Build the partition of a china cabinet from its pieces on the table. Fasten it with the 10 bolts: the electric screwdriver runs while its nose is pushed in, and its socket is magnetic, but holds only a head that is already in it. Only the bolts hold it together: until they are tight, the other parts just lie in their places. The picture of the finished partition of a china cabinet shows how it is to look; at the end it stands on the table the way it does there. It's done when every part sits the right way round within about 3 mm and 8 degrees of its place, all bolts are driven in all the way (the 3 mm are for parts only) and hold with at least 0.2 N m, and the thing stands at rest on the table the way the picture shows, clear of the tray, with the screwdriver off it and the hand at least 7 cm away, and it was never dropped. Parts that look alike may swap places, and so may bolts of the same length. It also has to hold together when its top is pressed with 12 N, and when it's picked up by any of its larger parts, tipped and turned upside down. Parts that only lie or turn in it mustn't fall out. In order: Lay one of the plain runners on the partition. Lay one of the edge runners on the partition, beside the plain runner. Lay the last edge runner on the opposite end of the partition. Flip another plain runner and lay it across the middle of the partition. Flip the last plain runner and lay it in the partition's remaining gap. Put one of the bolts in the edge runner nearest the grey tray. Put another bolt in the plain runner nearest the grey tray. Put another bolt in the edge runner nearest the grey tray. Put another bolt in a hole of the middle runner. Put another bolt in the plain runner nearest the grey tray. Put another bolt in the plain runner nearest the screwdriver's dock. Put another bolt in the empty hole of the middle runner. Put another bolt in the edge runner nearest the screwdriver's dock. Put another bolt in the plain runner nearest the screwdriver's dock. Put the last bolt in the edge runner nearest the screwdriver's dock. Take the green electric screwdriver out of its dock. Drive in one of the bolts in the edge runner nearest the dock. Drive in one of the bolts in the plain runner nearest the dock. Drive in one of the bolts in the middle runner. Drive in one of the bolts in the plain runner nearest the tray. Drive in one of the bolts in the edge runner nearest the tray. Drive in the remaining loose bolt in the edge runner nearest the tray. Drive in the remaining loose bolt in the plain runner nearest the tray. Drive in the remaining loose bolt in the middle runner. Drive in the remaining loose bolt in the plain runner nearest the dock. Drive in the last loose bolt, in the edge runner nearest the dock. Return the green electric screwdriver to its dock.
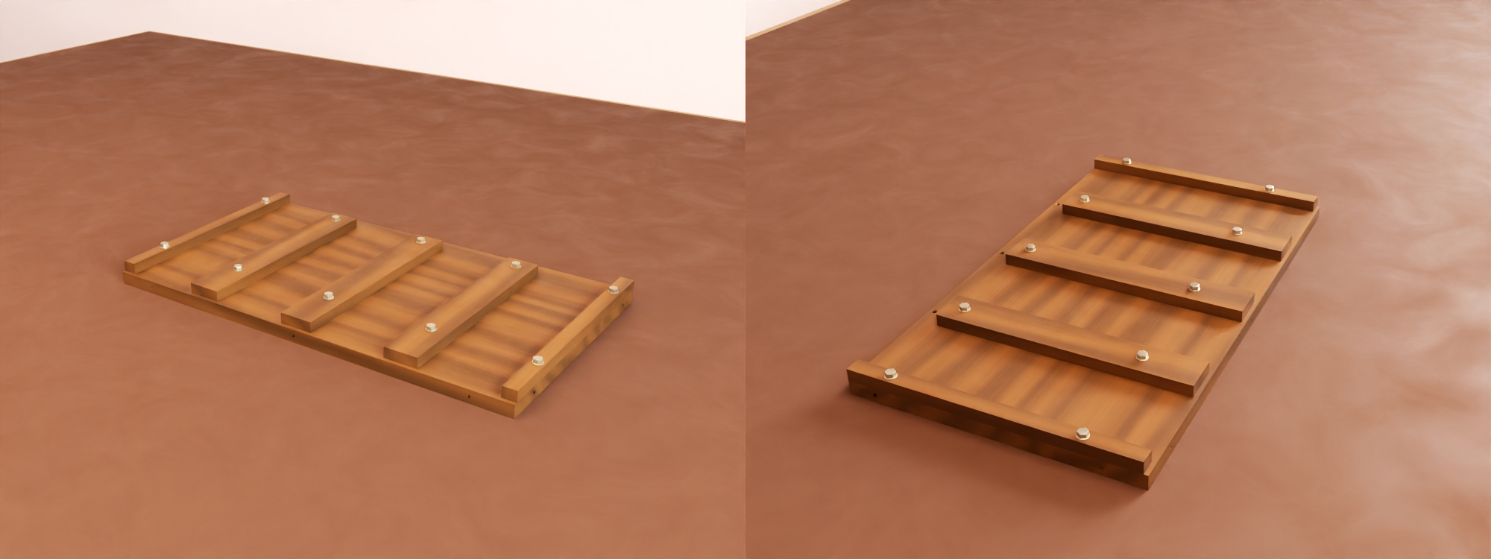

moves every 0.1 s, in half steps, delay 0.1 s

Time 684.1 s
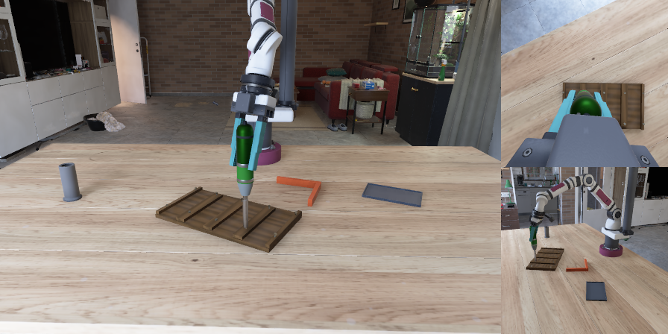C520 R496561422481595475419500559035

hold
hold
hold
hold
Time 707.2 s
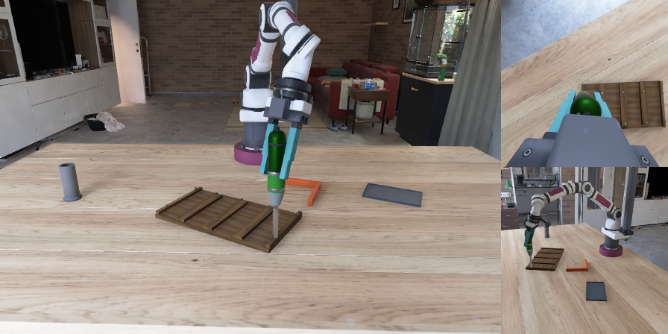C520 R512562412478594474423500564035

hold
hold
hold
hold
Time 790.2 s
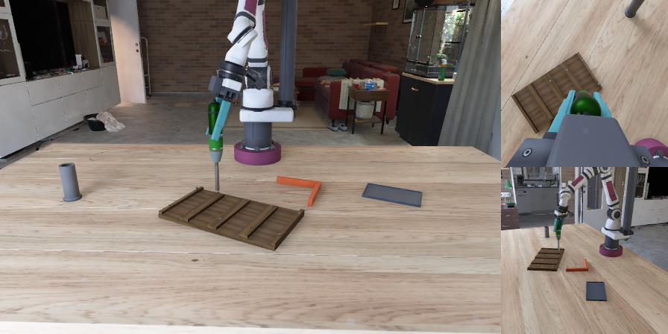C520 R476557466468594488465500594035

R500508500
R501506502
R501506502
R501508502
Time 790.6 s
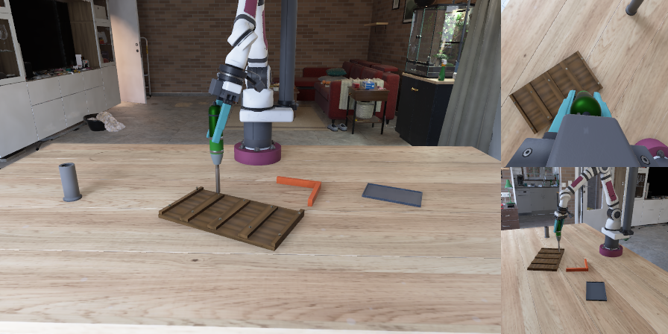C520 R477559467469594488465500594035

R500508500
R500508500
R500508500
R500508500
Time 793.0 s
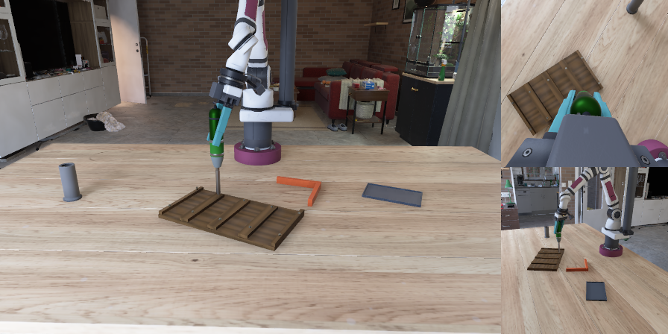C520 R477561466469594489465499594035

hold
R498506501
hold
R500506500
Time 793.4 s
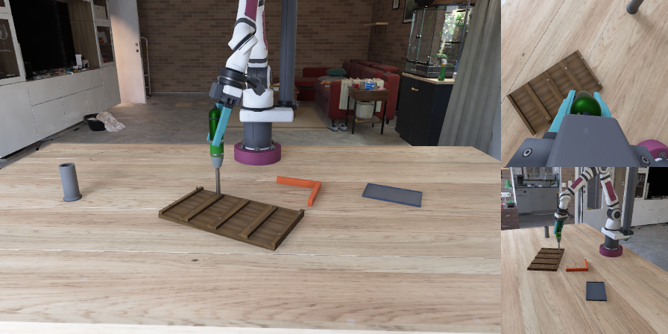C520 R477561467469594489465500594035

hold
hold
hold
hold
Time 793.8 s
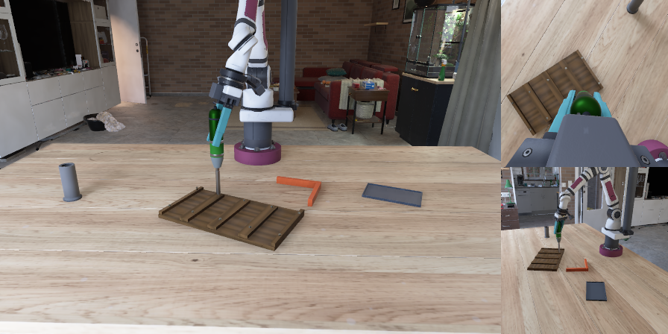C520 R477561466469594489465500594035

hold
R500506500
hold
hold
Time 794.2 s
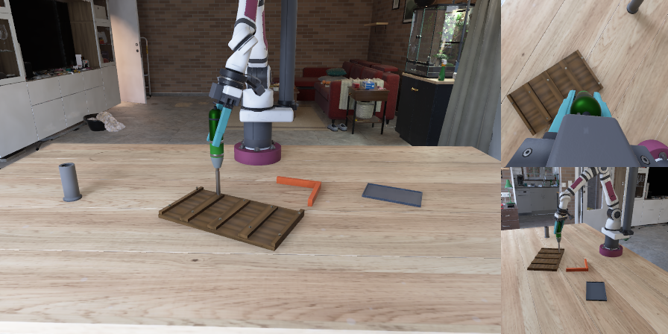C520 R477561466469594489465500594035

R500506500
hold
R500506500
hold
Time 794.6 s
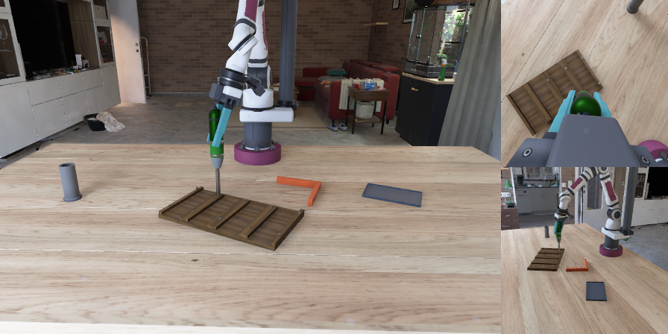C520 R477561466469594489465499594035

hold
hold
hold
R500506500
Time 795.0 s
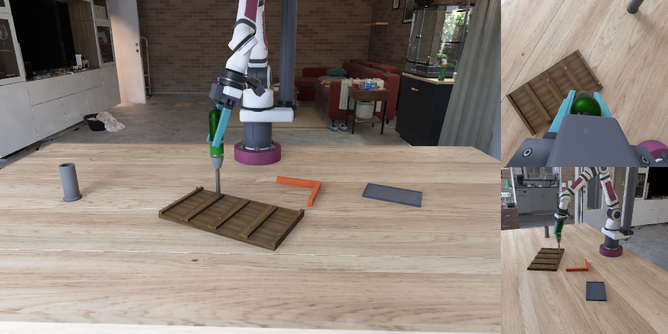C520 R477561466469594489465499594035

hold
hold
hold
hold
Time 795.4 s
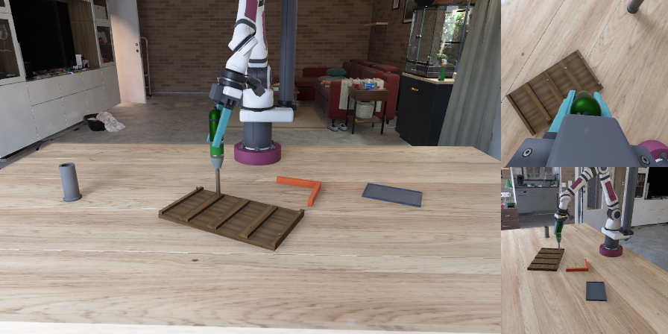C520 R477562466469594489465499594035

hold
hold
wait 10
R500504500
R500500500
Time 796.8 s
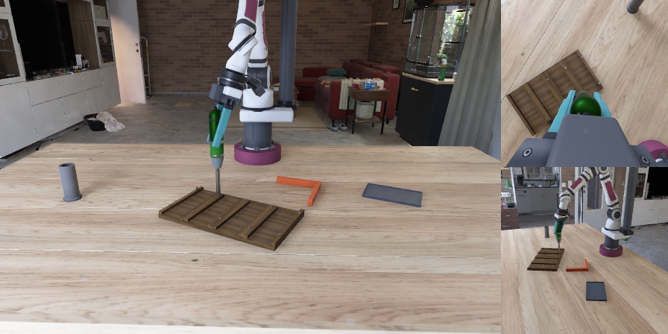C520 R477562466469594489465499594035

R498498501
R498498501
R493500498501500494500
R484502492505500486500
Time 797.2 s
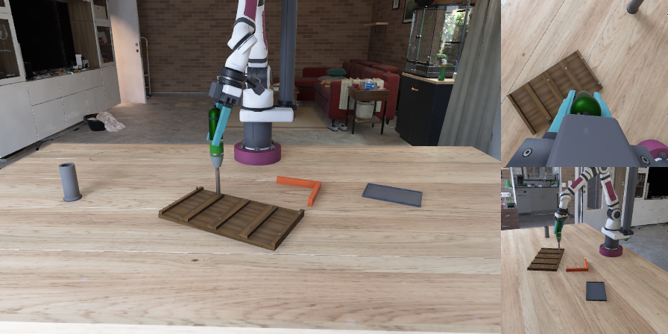C520 R476561466469595489465500594035

R477504490508500481500
R473504490507502480500
R470504490507502480500
R468504487507500480500
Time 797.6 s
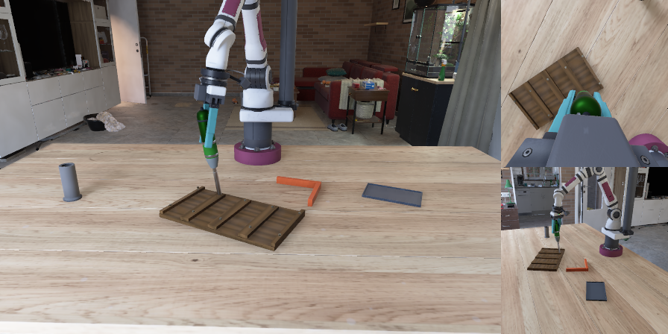C520 R472561465485599495465499594035

R466506485507500480500
R466510485509500478500
R469512486506500478500
R473512488506500481500
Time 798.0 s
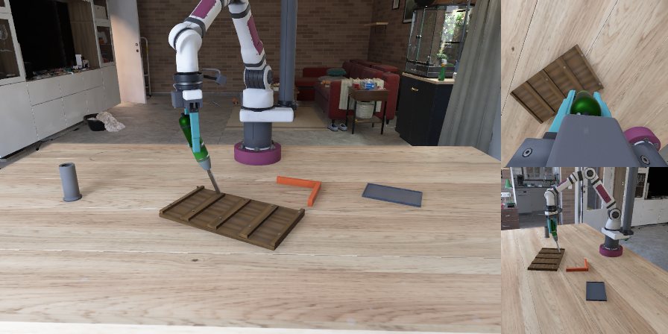C520 R465563462504600504464498593034

R481504492503500488500
R490492497
R497486500498502501500
R500486500499500506500
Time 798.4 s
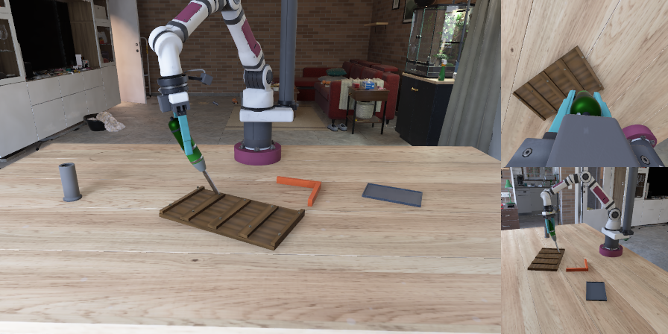C520 R461564460511599506464499593035

R503490500499500506500
hold
R500496500
hold
hold
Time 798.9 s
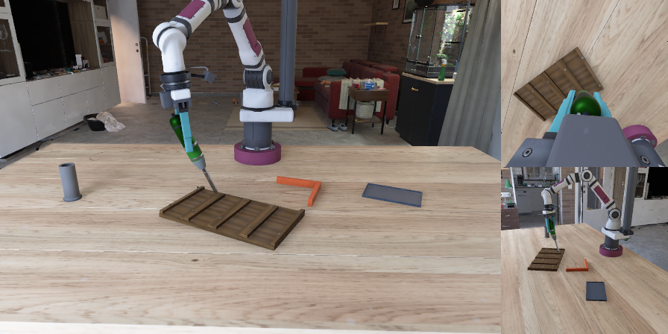C520 R462562460508600505465498593035

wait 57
R500492503500500503500
R499480506500502507500
R501470512501506514500
R502470523498510524500
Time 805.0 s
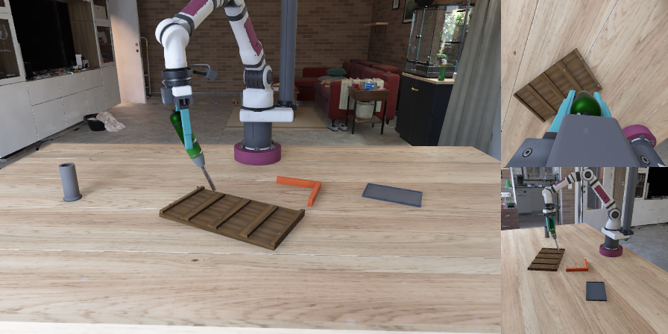C520 R461560461504600505466497594035

R501474532496510528500
R499478536494512529500
R496480535493512528500
R496486535491510524500
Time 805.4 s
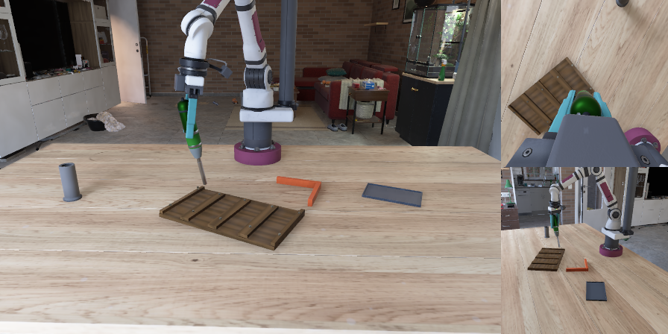C520 R461555468483598500475495597035

R495492534492510519500
R494498532492510513500
R495506524494508509500
R498512514496504505500
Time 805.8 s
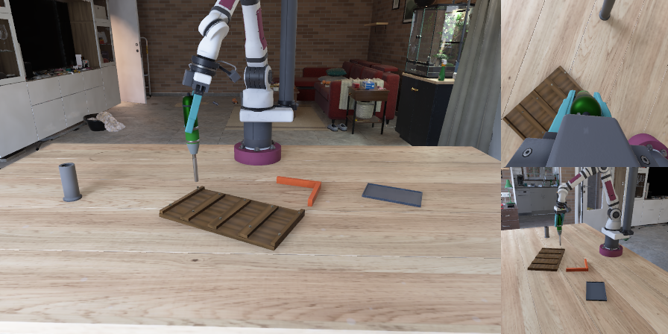C520 R460554474471595496481499598035

R500512507
hold
R501500502
hold
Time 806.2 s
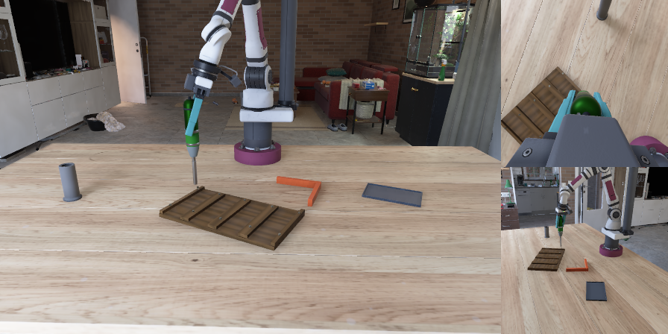C520 R460557476468595495483500599035

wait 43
R504500499
R508504501500500503500
R510508503
R506512501
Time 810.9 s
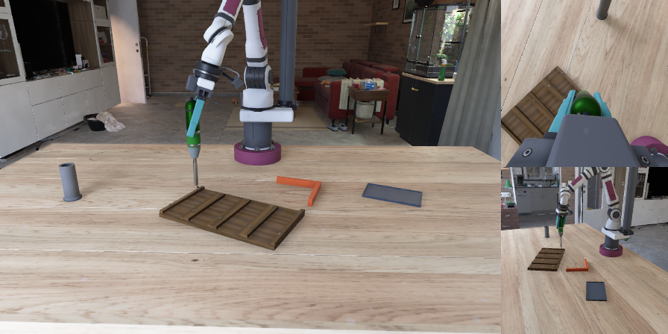C520 R461558476467594495483500599035

R503510500
R501506502
R501506502
R501508502
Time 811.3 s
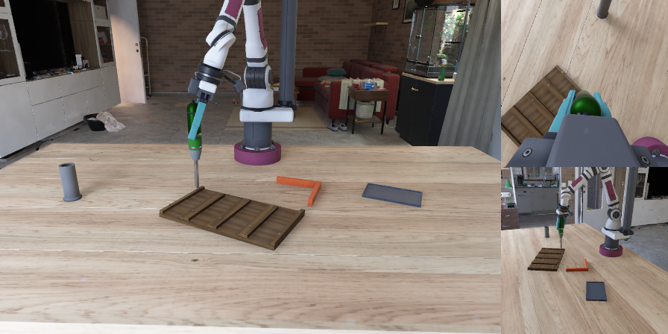C520 R461559476467594494483500599035

hold
R500508500
R500510500
R500510500
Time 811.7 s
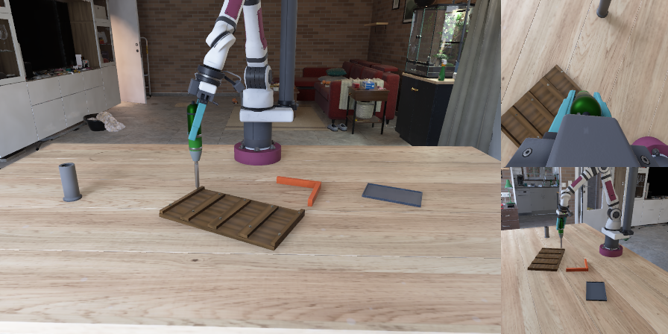C520 R462560476467594495483499599034

R500506500
hold
hold
hold
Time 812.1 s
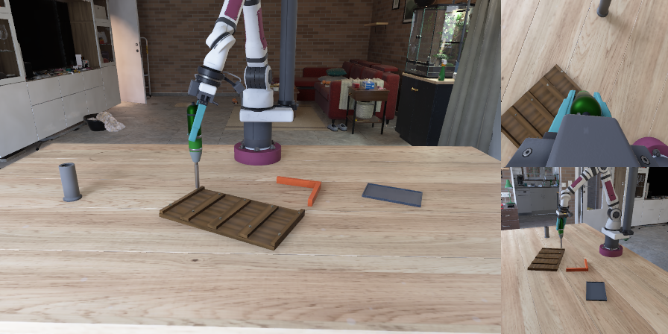C520 R461560476467594495483499599035

R500506500
hold
hold
hold
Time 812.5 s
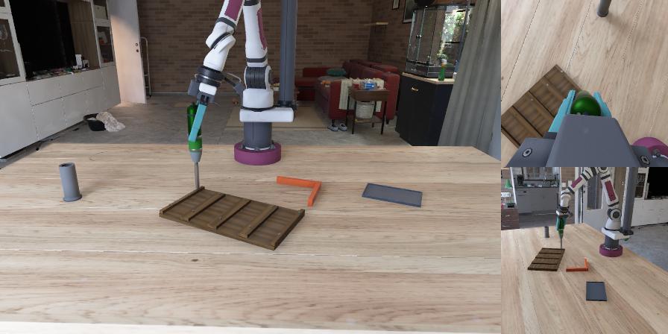C520 R462560476467594495483499599035

hold
R500506500
hold
hold
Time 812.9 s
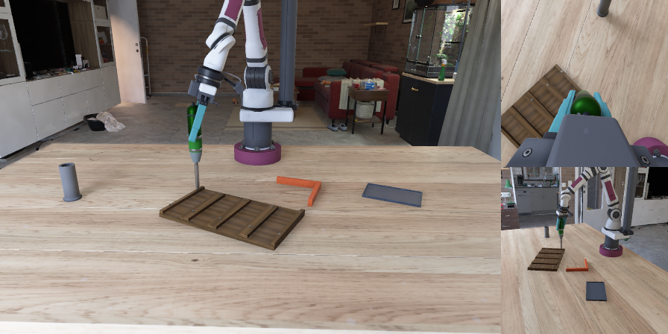C520 R462561476467594495483499599035

R500506500
hold
hold
hold
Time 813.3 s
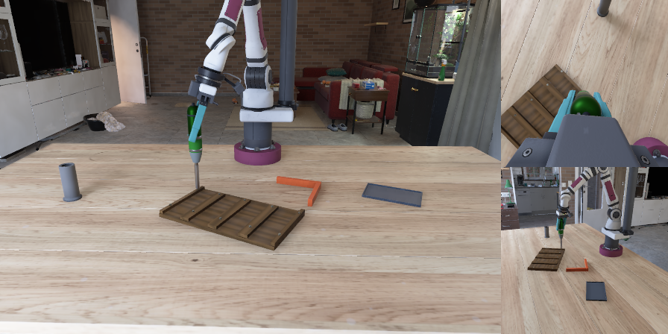C520 R462561476467594495483499599035

R498506501
hold
hold
R500506500
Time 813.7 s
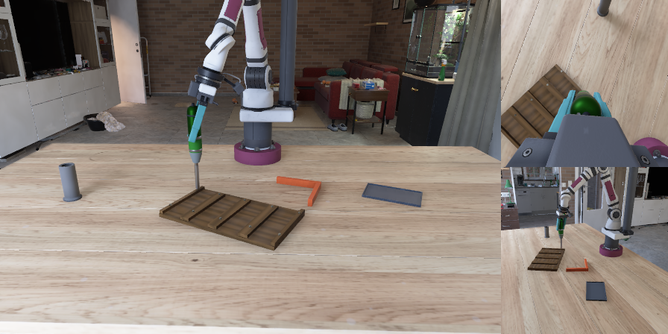C520 R461561476467594495483500599035

hold
hold
R498506501
hold
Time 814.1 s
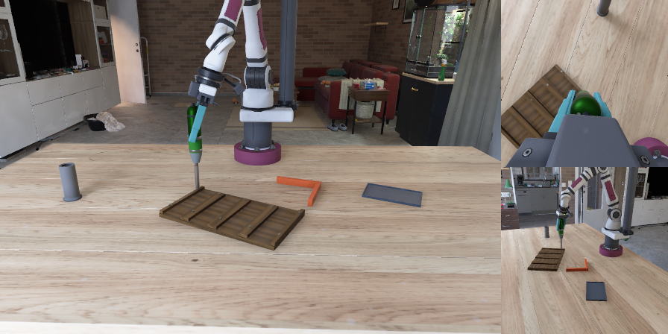C520 R461561476467594495483500599035

hold
R500506500
hold
hold
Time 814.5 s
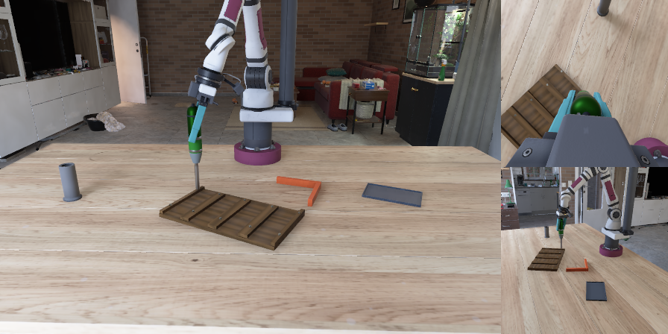C520 R461561476467594495483500599035

hold
hold
R500506500
hold
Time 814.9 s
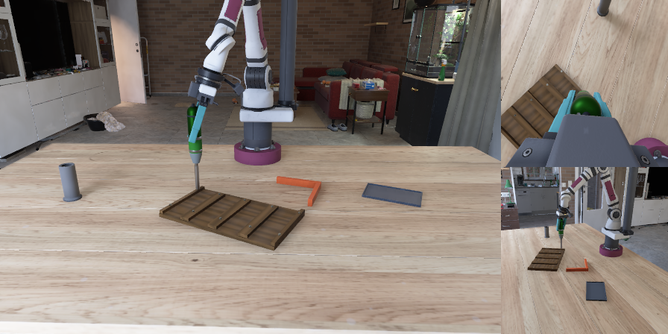C520 R461561476467594495483500599035

R500506500
hold
hold
hold
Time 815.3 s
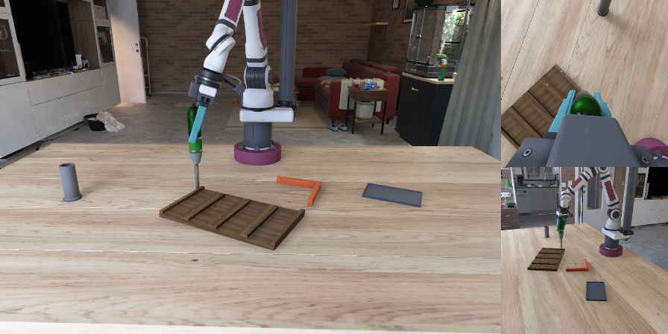C520 R461561476467594495483500599035

R500506500
hold
hold
hold
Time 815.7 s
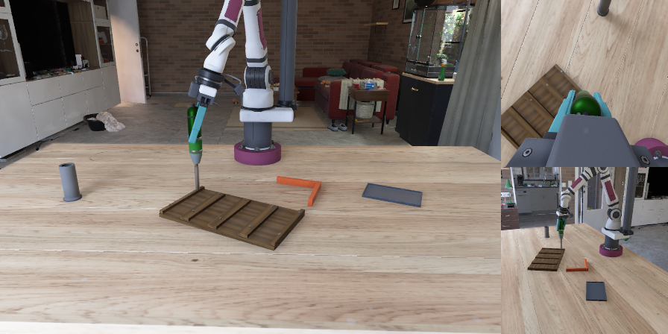C520 R462561476467594495483500599035

hold
hold
hold
hold
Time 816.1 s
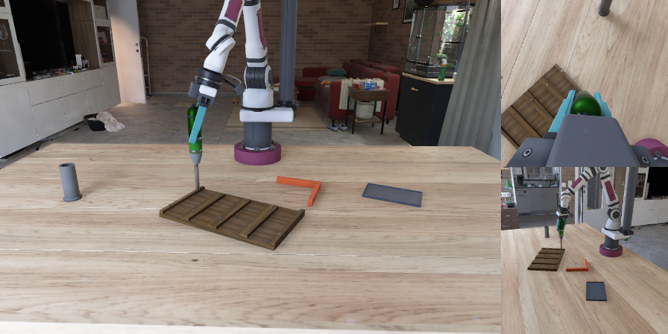C520 R462562476467594494482500598035

hold
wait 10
R500502500
R500498500
R500496500
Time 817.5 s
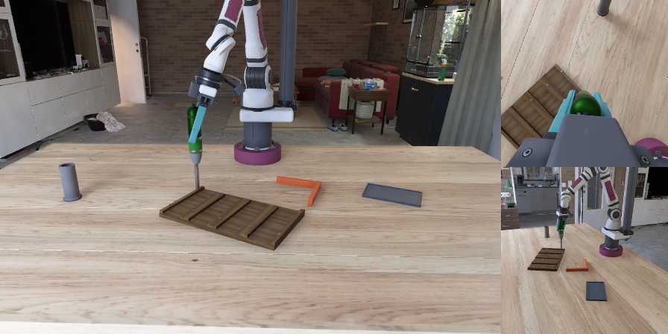C520 R461561476467594495483500599035

R497498500499500498500
R490500497501500492500
R482502496502500486500
R475502496503500480500
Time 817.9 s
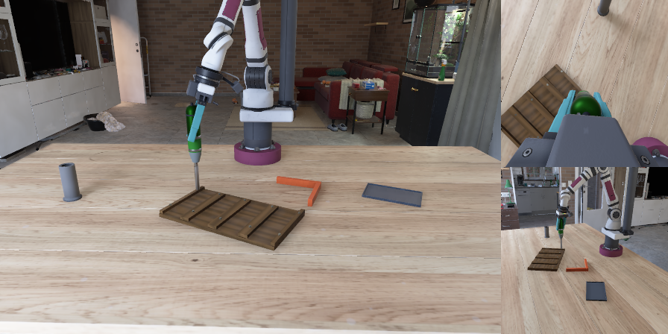C520 R461561476468595495483500599035

R471502494503502478500
R468504494504502479500
R465506494504500479500
R464508492503500478500
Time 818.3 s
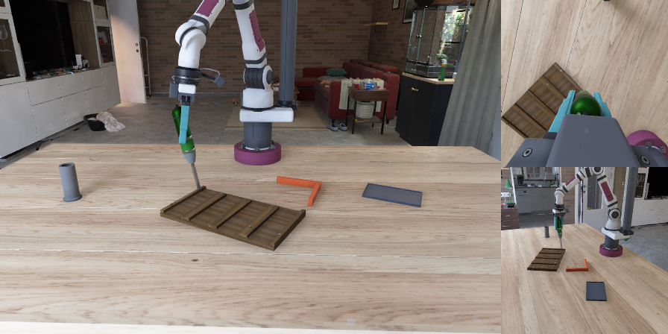C520 R456561475486599499483499599035

R464508492503500478500
R470508493503500478500
R474508495503500480500
R482500496502500489500
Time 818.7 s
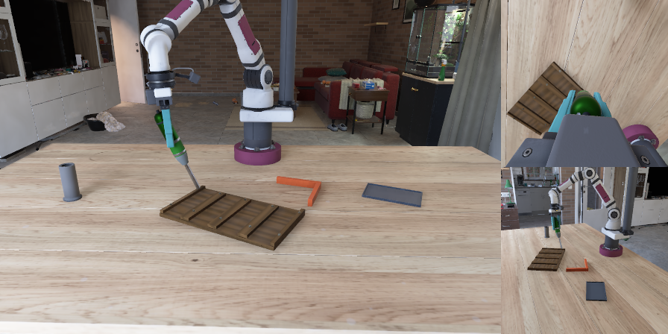C520 R448563474506600503483498598035

R490492497
R499488498500500503500
R502486499498500507500
R501490502
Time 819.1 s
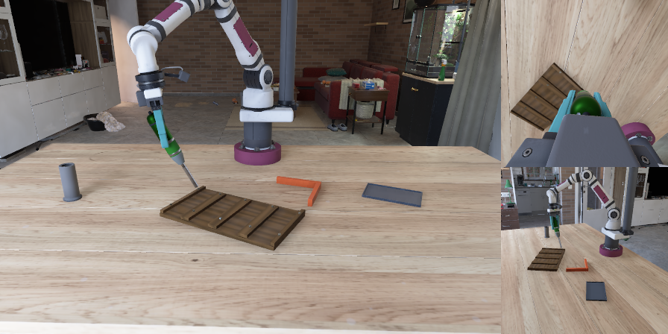C520 R445563473513599504483498598035

R501494502
hold
hold
hold
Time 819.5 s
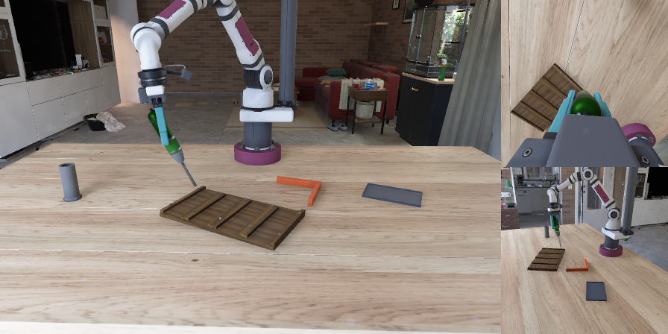C520 R445562473510599503483499598035

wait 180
R500496500
R500478500
R496456501
R480440500496494505500
R460430497492490509500
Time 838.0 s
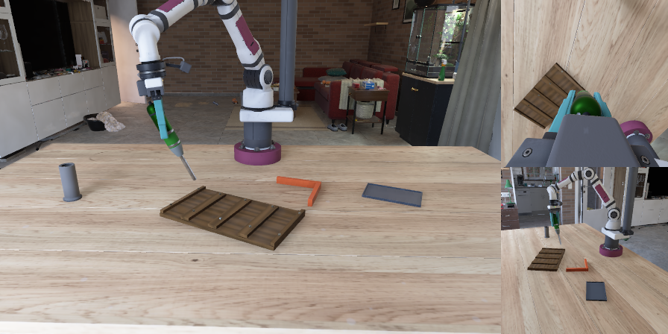C520 R444556473509600503482499598035

R443434498490486510500
R430442500488482511500
R423452497489480516500
R421456494490482517500
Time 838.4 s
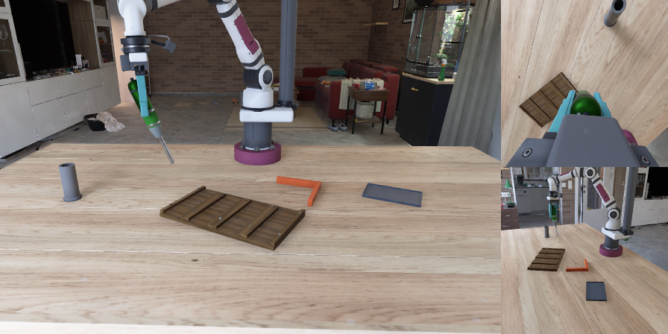C520 R432542473502600495470505595035

R418462494490484517500
R419470495492486516500
R418476497492486516500
R416480498493486518500
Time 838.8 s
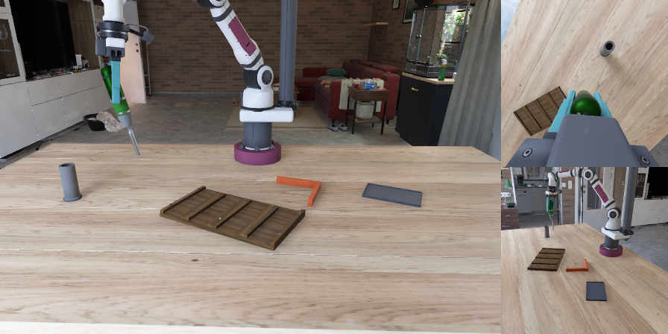C520 R415535472491599489458506591035

R416482498495488516500
R418484497495490516500
R419488498496492518500
R420492500496492518500
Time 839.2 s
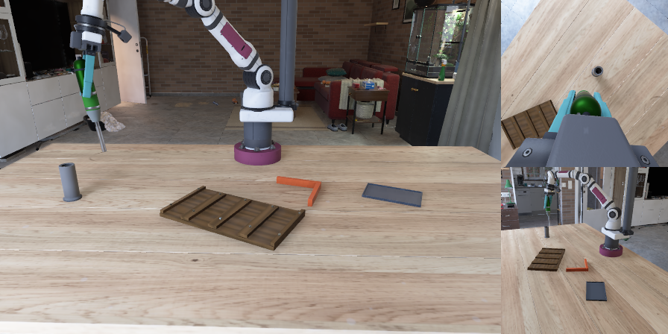C520 R397532472481597484450505586035

R428496501495492516500
R436502501496494515500
R450514500497496512500
R466524501499498508500
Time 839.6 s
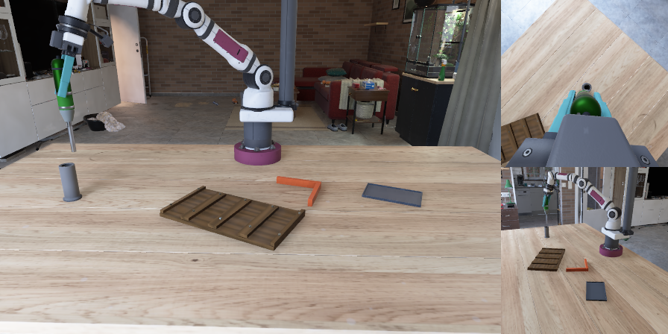C520 R382532472472594480445501584035

R481526502
R493522500500500503500
R500514500
hold
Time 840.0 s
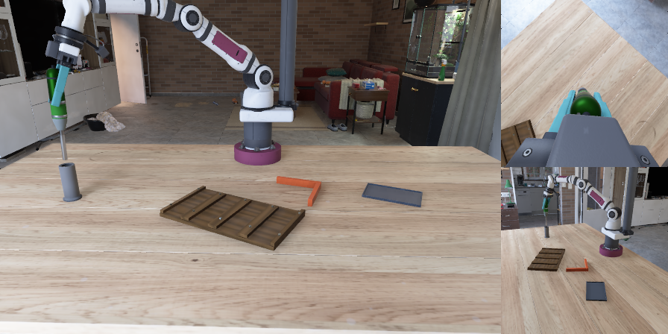C520 R378537472469593480445500583035

hold
hold
R500498500
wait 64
R500506500
R497520500500500497500
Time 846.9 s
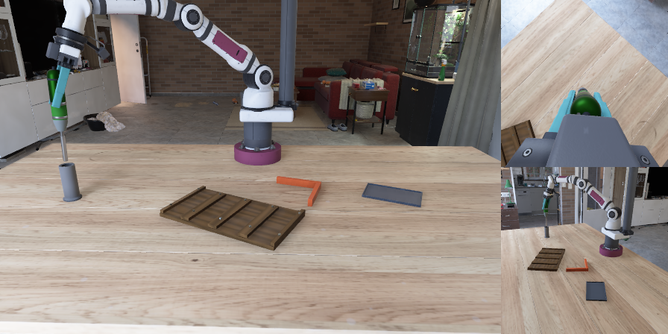C520 R379538472469593480445500583035

R496534498502500496500
R495546496504500495500
R495552496
R496554498502500499500
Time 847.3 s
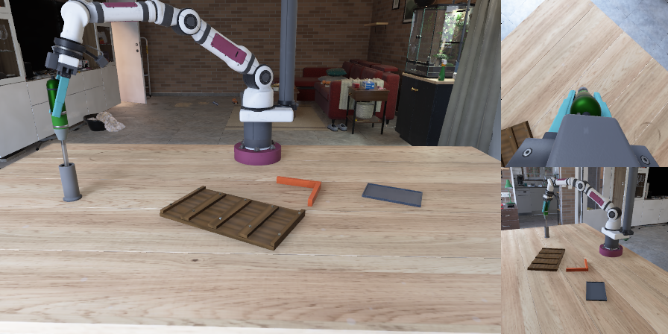C520 R378545472471594481445500583035

R499550498502500499500
R502546499
R502540499
R500532500
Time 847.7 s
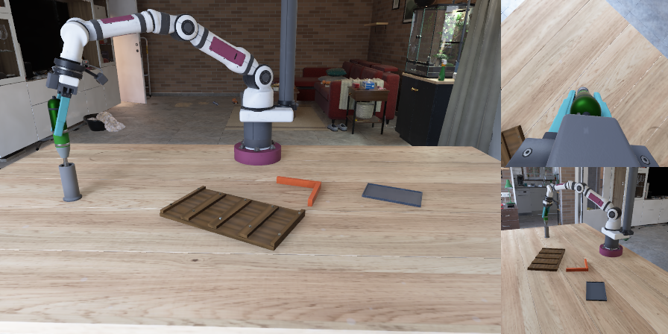C520 R377557471472594482445500583035

R500524500
R500516500
R500510500
hold
